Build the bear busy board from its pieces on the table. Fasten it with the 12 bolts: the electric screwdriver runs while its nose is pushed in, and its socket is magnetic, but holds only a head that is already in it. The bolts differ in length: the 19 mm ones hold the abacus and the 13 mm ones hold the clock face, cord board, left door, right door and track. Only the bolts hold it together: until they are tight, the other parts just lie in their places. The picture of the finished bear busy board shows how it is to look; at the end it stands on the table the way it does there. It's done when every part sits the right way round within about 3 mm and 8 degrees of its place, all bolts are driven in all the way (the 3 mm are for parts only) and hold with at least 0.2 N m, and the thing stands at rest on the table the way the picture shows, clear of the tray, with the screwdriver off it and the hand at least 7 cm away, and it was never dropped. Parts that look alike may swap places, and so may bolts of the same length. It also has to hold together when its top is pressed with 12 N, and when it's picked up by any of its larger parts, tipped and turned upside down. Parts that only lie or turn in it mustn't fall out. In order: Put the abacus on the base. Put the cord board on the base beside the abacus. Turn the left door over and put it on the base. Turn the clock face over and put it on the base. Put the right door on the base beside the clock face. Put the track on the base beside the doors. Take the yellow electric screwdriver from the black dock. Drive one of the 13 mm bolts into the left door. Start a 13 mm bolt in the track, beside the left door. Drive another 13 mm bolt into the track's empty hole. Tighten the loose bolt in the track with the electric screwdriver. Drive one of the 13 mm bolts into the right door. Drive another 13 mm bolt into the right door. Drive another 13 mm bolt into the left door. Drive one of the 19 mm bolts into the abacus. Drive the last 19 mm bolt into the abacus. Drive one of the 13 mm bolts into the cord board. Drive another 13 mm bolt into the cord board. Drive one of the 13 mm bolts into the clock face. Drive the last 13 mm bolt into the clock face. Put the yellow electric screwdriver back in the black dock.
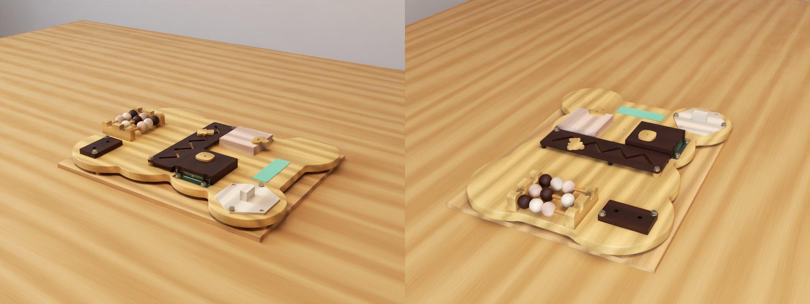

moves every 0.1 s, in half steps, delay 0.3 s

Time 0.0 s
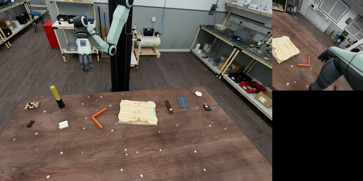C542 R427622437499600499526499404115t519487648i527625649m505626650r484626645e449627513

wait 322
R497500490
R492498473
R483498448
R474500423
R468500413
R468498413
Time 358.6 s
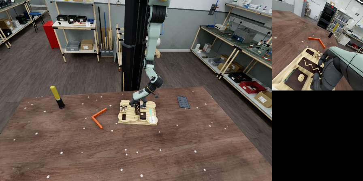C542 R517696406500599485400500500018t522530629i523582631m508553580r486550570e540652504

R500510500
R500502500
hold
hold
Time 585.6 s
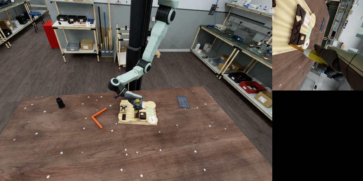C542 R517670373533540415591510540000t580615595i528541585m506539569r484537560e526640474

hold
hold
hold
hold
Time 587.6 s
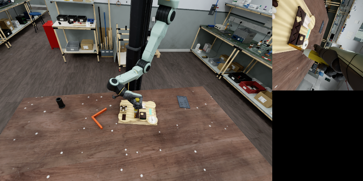C542 R518668374538538416589510544000t580614595i528541585m506539569r484537560e525639473

hold
hold
hold
hold
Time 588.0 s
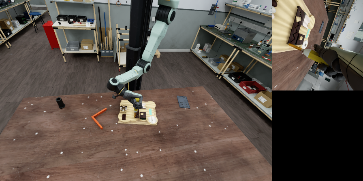C542 R518668374538538416589510544000t580614595i528541585m506539569r484537560e525639473

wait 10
R501492502
R501478502
R502466508
R506462528500504500500
R510470552500506500500
R516486578500508500500
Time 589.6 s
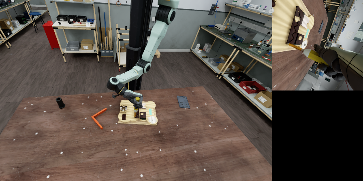C542 R518665374538539416589510544000t580614595i528541585m506539569r484537560e525640473

R520498594500512500500
R520500599500512500500
R517500593500512500500
R515504581502510499500
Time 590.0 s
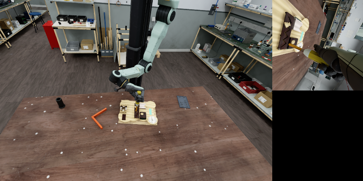C542 R521660388532539414592510539000t580614595i528541585m506539569r484537560e534647488

R511510558502506499500
R504520528
R499522507500500500500
R500512500
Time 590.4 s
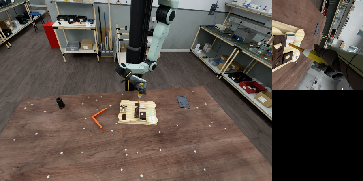C542 R524660407524539411595510530000t580614595i528541585m506539569r484537560e545651502

hold
hold
hold
hold
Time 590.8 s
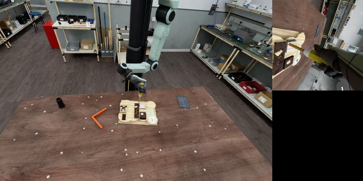C542 R525664409524538411595510530000t580614595i528541585m506539570r484537560e547651503

hold
hold
hold
hold
hold
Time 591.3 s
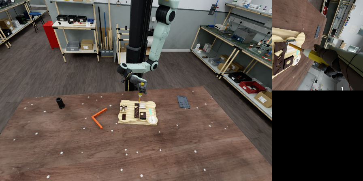C542 R525664409524538411595510530000t580614595i528541585m506539569r484537560e547651503

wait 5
R498502501
R498504501
R497504499
R497504499
R498506501502500499500
R500506500
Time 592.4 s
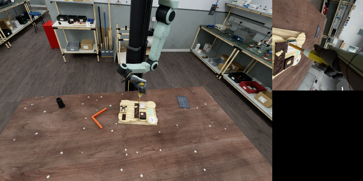C542 R524665409524538411595511530000t580614595i528541585m506539570r484537560e546651503

R500506500
R502506499
R503506501
R501506502
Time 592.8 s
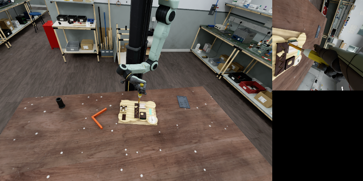C542 R524666408524538411595510530000t580614595i528541585m506539569r484537560e546651503

R499504503
R500504500
R500504500
R501506497500500500500
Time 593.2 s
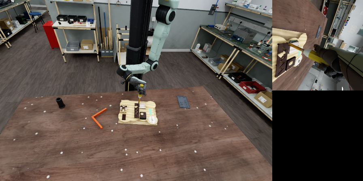C542 R524668409524538411595510530000t580614595i528541585m506539569r484537560e547651503

R501508497
R501510497
R501512497
R501510497
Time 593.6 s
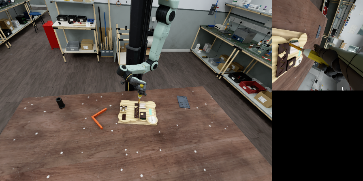C542 R524668408524539411595510530000t580615595i528541585m506539569r484537560e547651503

hold
hold
hold
hold
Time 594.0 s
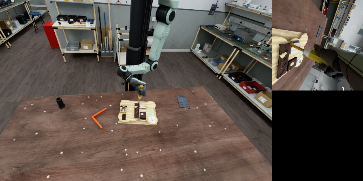C542 R524670408524539411595510530000t580615595i528541585m506539569r484537560e546651503

hold
R500506500
hold
hold
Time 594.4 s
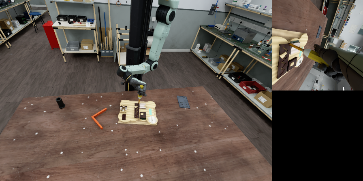C542 R524670408524540411595510530000t580615595i528541585m506539569r484537560e546651503

hold
hold
R502506499
hold
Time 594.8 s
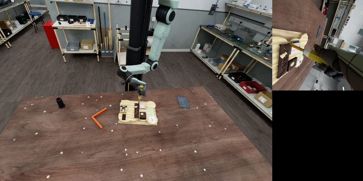C542 R524670408524540411595510530000t580615595i528541585m506539569r484537560e546651503

R500506500
hold
hold
hold
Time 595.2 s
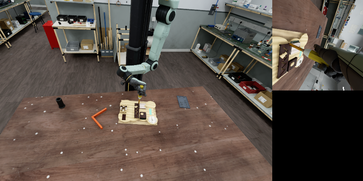C542 R524670408524540411595510530000t580615595i528541585m506539569r484537560e546651503

hold
R502506499
hold
R500508500
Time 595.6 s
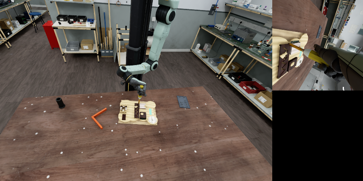C542 R524670408524540411595510530000t580615595i528541585m506539569r484537560e546651503

hold
hold
hold
hold
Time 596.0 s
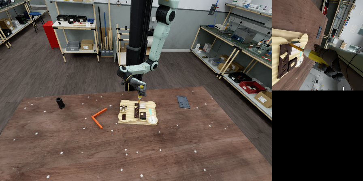C542 R524670408524540411595510530000t580615595i528541585m506539569r484537560e547651503

hold
hold
hold
hold
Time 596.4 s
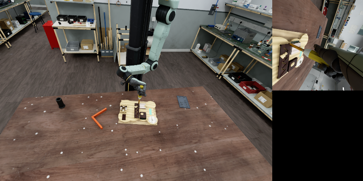C542 R524670408524540411595510530000t580615595i528541585m506539570r484537560e546651503

hold
hold
hold
hold
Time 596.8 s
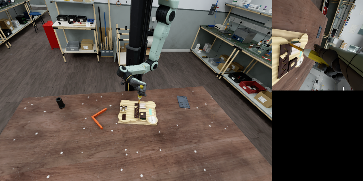C542 R524670408524540411595510530000t580615595i528541585m506539570r484537560e546651503

hold
hold
hold
hold
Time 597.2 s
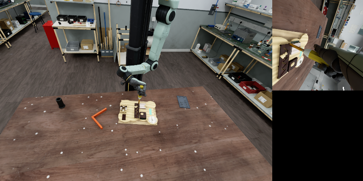C542 R524670408524540411595510530000t580615595i528541585m506539570r484537560e547651503

hold
hold
R503504501
R504500503497496499500
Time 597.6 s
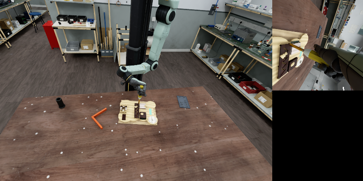C542 R524670408524540411595510530000t580615595i528541585m506539570r484537560e547651503

R503496505497490499500
R503496505497488499500
R503498505497490499500
R501498502500496500500
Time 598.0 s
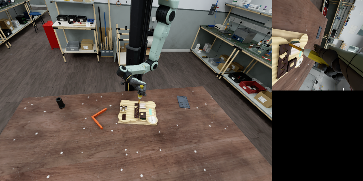C542 R525669409527539412594510533000t580615595i528541585m506539569r484537560e546651502

R498498501500504500500
R498496501
hold
R500494500
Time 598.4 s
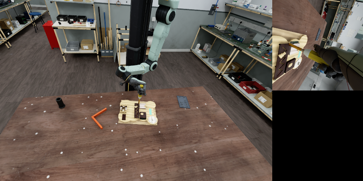C542 R525669409530538412593510536000t580614595i528541585m506539570r484537560e545651501

R500492500
hold
R500498500
hold
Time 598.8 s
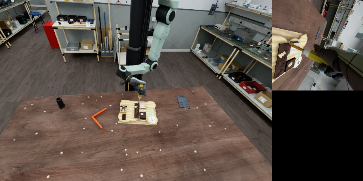C542 R525668409529538412593510535000t580614595i528541585m506539570r484537560e545651502

hold
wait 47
R498488501
R501470502
R514462501502498504500
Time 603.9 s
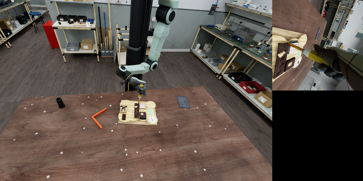C542 R525668409529538412593510535000t580614595i528541585m506539570r484537560e545651501

R537466500505496509500
R564480504506496515500
R591498507509494520500
R602508508511492524500
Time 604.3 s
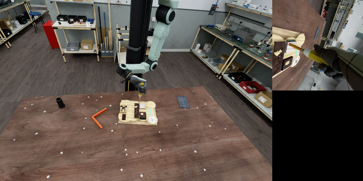C542 R527662409529539413593512536000t580614595i528541585m506539570r484537560e546651502

R601508506510492522500
R596508504509492520500
R591510503509492520500
R586510503509492520500
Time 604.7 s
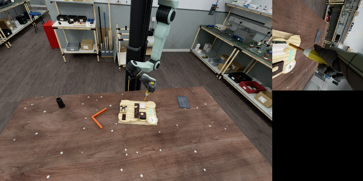C542 R547662410525549417588524541000t580614595i528541585m506539570r484537560e555652509

R583514505508490518500
R581518506507490517500
R581522506509492516500
R580522508509492516500
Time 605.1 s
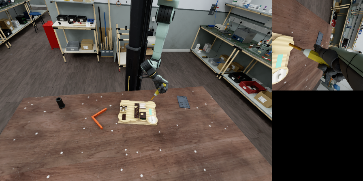C542 R567665410521558421581535547000t580614595i528541585m506539570r484537560e557652514

R580524508509490516500
R582526508510490515500
R584526507510490515500
R586526507510490518500
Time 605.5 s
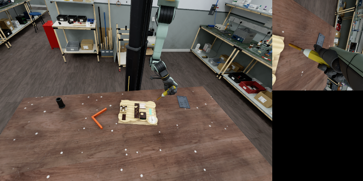C542 R585670412517565426573543554000t580614595i528541585m506539570r484537560e556652514

R592528509510490518500
R596528509510488518500
R599528510511488519500
R601528509512488521500
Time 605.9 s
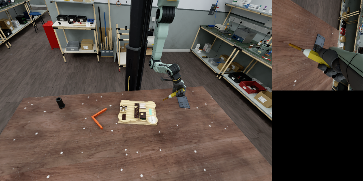C542 R603677414513571431563548561000t580614595i528541585m506539570r484537560e558652507

R601530509513490520500
R602530510512490518500
R603528512511488519500
R603526512511488519500
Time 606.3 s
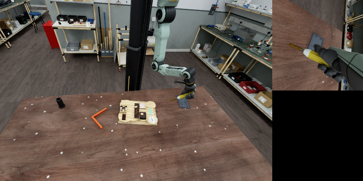C542 R625684416506577437549553569000t580614595i528541585m506539570r484537560e568650494

R597526510512490518500
R592524509512490518500
R583522509509490516500
R576520509509492513500
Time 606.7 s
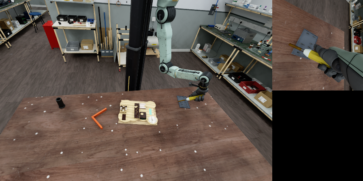C542 R648691418498582443535554576000t580614595i528541585m506539570r484537560e585644483

R566522507509494511500
R557524505508494510500
R545526503507494508500
R523528501
